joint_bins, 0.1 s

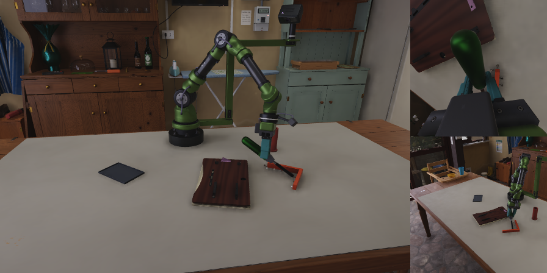R joints -64 33 -27 103 -11 49 147, 358 268 69, 22 -11 -97, -85 47 -25, 32. Camera 1257 -93 507, -92 14 -36, 15 99 0

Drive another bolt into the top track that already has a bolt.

134 127 131 126 134 132 124 61
